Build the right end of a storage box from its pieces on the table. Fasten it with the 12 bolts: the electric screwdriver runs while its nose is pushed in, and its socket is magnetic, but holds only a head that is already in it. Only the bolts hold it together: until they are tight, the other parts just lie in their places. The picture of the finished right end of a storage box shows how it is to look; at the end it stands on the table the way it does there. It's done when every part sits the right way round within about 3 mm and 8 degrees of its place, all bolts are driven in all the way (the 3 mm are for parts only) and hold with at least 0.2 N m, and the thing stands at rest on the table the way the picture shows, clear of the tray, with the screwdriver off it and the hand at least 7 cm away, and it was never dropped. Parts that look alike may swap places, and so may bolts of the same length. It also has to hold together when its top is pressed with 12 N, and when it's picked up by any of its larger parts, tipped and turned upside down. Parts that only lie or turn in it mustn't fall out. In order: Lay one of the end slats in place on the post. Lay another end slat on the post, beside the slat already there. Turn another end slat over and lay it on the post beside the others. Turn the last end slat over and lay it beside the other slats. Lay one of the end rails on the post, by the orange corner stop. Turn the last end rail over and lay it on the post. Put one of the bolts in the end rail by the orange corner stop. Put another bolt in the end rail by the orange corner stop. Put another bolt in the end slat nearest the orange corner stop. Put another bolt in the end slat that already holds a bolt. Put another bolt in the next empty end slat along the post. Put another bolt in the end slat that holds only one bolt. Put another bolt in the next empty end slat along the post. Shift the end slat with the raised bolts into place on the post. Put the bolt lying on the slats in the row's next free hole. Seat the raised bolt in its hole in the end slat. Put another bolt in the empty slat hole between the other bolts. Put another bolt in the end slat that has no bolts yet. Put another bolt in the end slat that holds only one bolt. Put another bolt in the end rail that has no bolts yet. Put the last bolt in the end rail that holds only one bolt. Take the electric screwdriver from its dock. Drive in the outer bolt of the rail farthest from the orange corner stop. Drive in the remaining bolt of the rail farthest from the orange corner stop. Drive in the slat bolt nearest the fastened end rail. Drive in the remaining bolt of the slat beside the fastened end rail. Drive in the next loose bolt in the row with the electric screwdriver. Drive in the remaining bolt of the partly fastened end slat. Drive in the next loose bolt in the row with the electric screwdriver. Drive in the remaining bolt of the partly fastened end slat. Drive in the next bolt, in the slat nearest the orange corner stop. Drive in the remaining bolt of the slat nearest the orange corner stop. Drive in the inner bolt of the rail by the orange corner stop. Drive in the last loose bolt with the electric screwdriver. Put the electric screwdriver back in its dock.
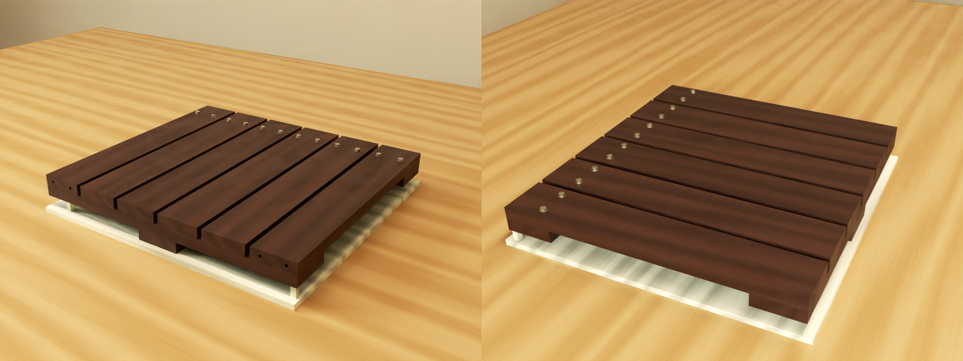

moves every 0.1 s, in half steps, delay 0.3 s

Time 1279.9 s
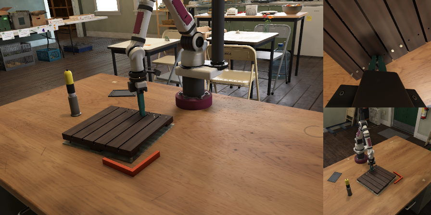C523 R474617516502600501462499592006

hold
hold
hold
hold
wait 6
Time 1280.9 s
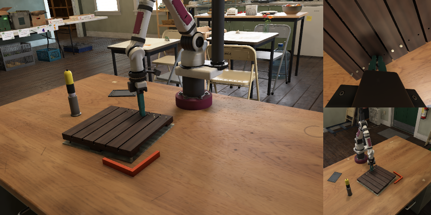C523 R474617516502600501462499592006

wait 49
R500500500500500500514
R500500500500500500504
hold
hold
hold
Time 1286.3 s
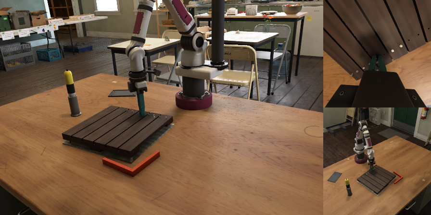C523 R474617516502600501462499592015

hold
hold
hold
hold
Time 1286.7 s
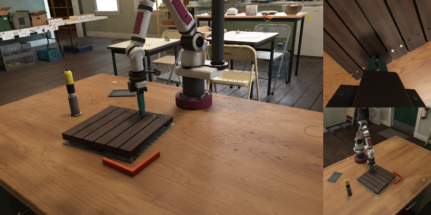C523 R474617516502600501462499592010

hold
hold
hold
hold
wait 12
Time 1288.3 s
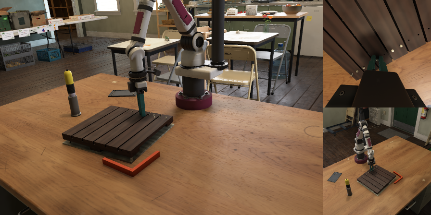C523 R474617516502600501462499592010

hold
hold
hold
hold
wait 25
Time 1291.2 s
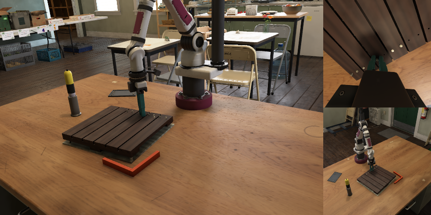C523 R474617516502600501462499592010

hold
hold
hold
hold
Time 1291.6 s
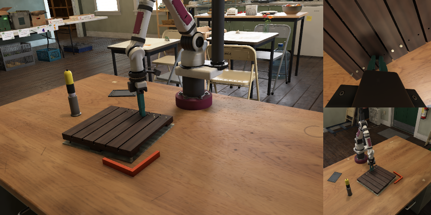C523 R474617516502600501462499592010

hold
hold
hold
hold
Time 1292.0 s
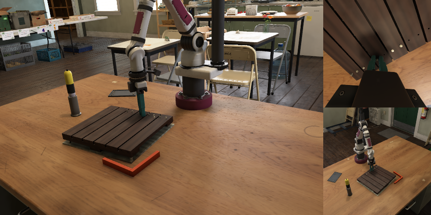C523 R474617516502600501462499592010

hold
hold
hold
hold
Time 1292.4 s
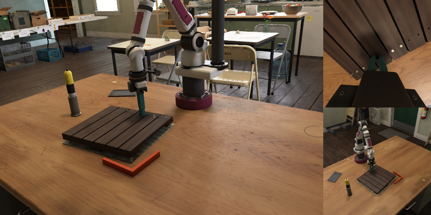C523 R474617516502600501462499592010

hold
hold
hold
hold
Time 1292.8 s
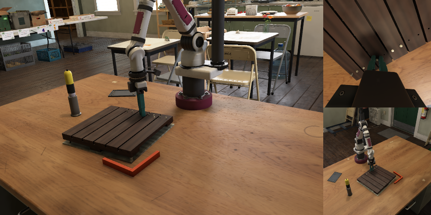C523 R474617516502600501462499592010

hold
hold
hold
hold
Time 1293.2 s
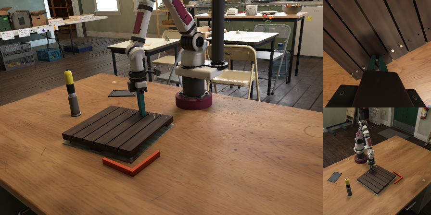C523 R474617516502600501462499592010

hold
hold
hold
hold
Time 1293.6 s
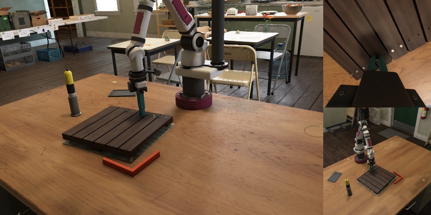C523 R474617516502600501462499592010

hold
hold
hold
hold
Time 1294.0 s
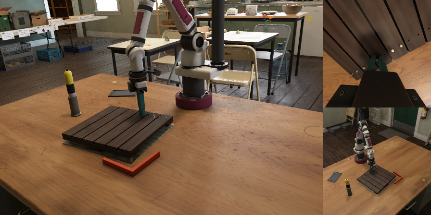C523 R474617516502600501462499592010

hold
hold
hold
hold
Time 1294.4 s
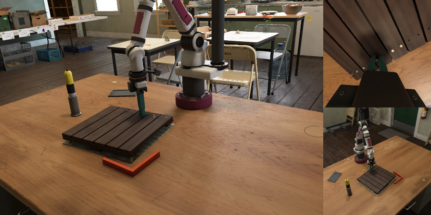C523 R474617516502600501462499592010

hold
hold
hold
hold
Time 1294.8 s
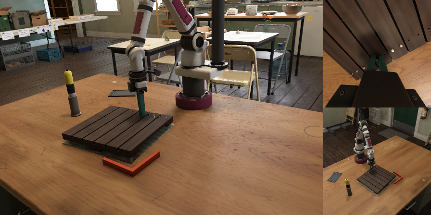C523 R474617516502600501462499592010

hold
hold
hold
hold
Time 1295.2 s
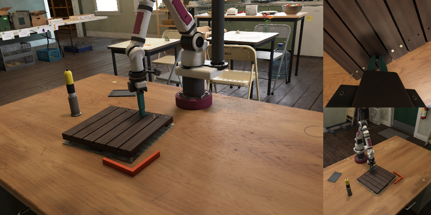C523 R474617516502600501462499592010

hold
hold
hold
hold
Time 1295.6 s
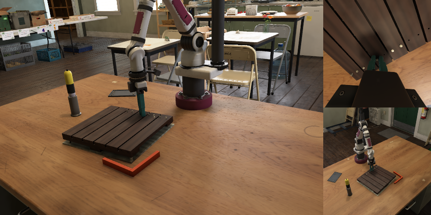C523 R474617516502600501462499592010

hold
hold
hold
hold
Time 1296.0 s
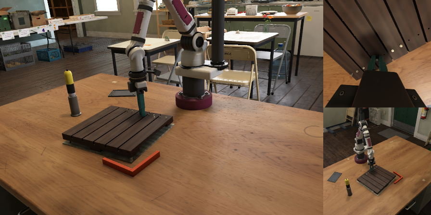C523 R474617516502600501462499592010

hold
hold
hold
hold
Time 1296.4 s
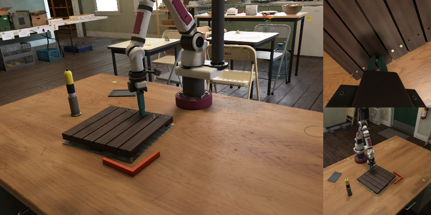C523 R474617516502600501462499592010

hold
hold
hold
hold
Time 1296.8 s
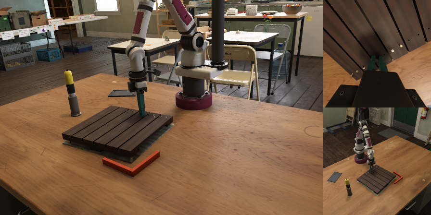C523 R474617516502600501462499592010

hold
hold
hold
hold
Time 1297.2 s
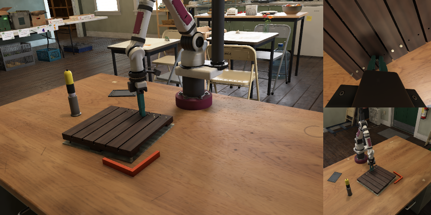C523 R474617516502600501462499592010

hold
hold
hold
hold
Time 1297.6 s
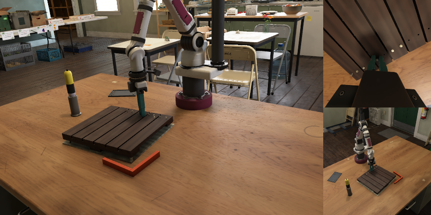C523 R474617516502600501462499592010

hold
hold
hold
hold
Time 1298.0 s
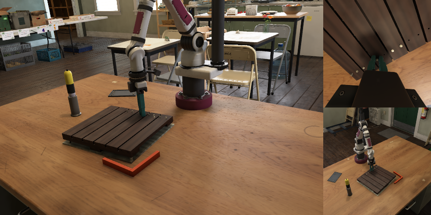C523 R474617516502600501462499592010

hold
hold
hold
hold
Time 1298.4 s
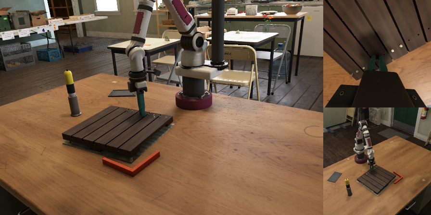C523 R474617516502600501462499592010

hold
hold
hold
hold
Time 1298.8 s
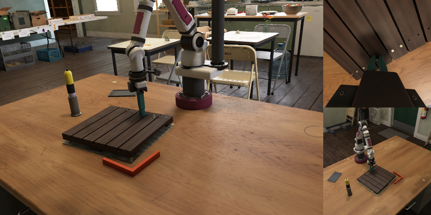C523 R474617516502600501462499592010

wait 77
R500494500
R500482500
R500470509502494497505
R495462529505484491500
R489462556508474486500
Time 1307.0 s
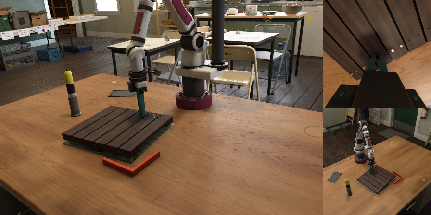C523 R474616516502600501462499592010

R484474583511468481497
R480486601513468480500
R478490609514466483500
R476490613516466484500
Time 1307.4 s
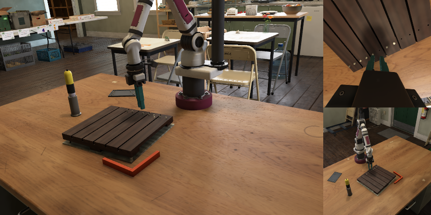C523 R473609524508600505450500587015

R476494613518466485500
R475498614519466486500
R474500612521464487500
R475504610523464488500
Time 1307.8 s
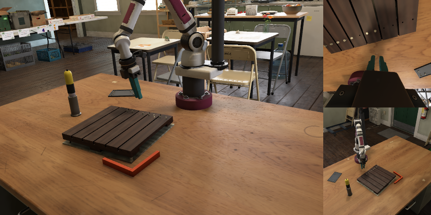C523 R468606545518597516431501573012

R473508611522464489500
R472512612524466490500
R471518614524464490500
R470524611524464493500
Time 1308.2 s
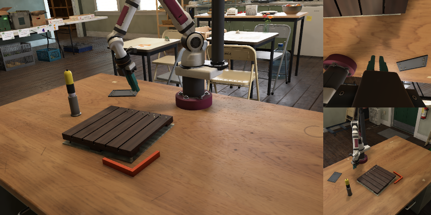C523 R463607568522592532416501554012

R470528611524464495500
R468528610525464496500
R467528608524464498500
R468528599524466498500
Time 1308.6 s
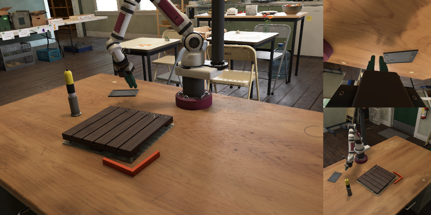C523 R457611591518585550406501533012

R471530585522468498500
R477532565518474501500
R488532534512484502500
R495526509506492501500
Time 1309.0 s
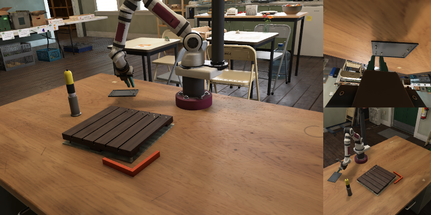C523 R451617612507576565401501510012

R498514499502496501500
hold
R500502500
hold
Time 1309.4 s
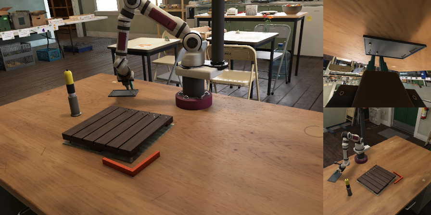C523 R449623618501571570400500501012

hold
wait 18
R502504501500502500500
R502508501
R504510500500504500500
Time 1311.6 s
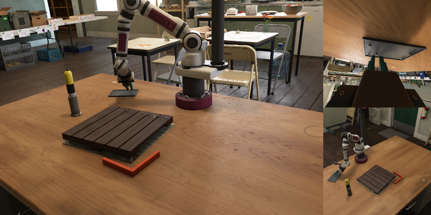C523 R449623618500571570400500500012

R503510499500504500500
R502510501500504500500
R502508501
R502504501500502500500
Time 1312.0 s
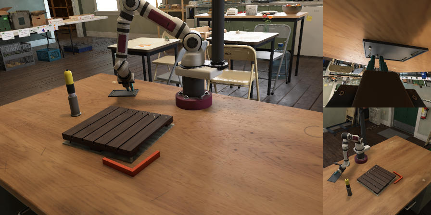C523 R449625618502571570400500503012

hold
hold
R502504501500500500488
hold
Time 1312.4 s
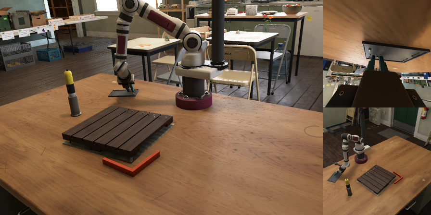C523 R450626619503571570400500504012

hold
hold
hold
hold
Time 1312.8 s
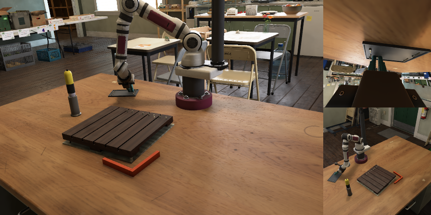C523 R450626619503571571400500505006

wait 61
R499496502
R497484501498500499500
R499462493493508501500
R500438479488518500500
R499420465483526502500
R494410453478532502500
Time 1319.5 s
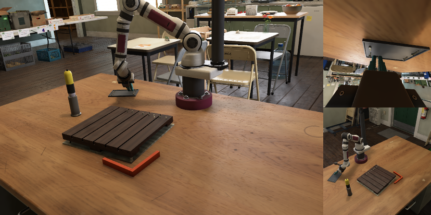C523 R450622618504572569400500506006

R492406445477534503500
R494404442476534505500
R494406442476532507500
R495408444476534507500
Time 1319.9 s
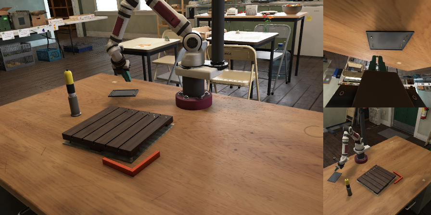C523 R449604609515581557403499526006

R495412444477534508500
R495418440478534511500
R494422433478534511500
R494428425480534512500
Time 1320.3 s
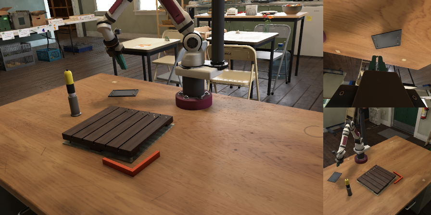C523 R447585598520590539412499547006

R494438421479534513500
R498450414481534514500
R502462407482534515500
R505474400481532517500
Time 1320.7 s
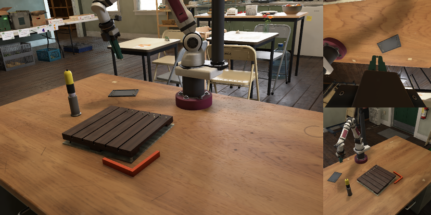C523 R446570583518596521425499566006

R508486395483532518500
R510494389483534518500
R513498386484534521500
R520500387486534522500
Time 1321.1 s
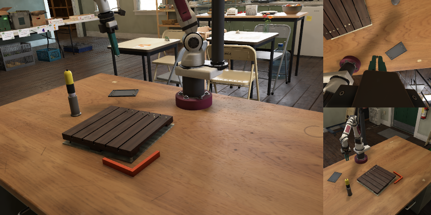C523 R447565564510599508442499582006

R526500393487532520500
R528498397487532520500
R531498403488530521500
R535498412491528520500
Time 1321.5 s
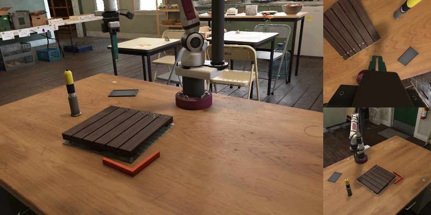C523 R450564541495600499463499593006

R536502424492526518500
R533512436493526517500
R531522449494526515500
R527532460496524516500
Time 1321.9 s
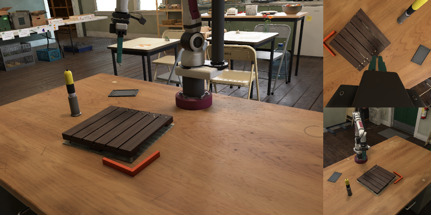C523 R457564523480598497482500598006

R524538470497524517500
R522544478498524515500
R518550487498522515500
R516554495500520516500
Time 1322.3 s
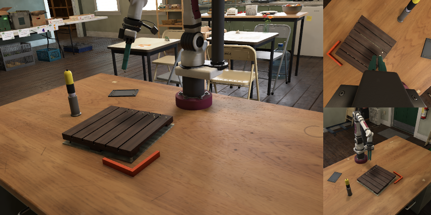C523 R462570515468595500500500600006

R515556502501520514500
R513560505501520514500
R513564510501520514500
R514566512502520513500
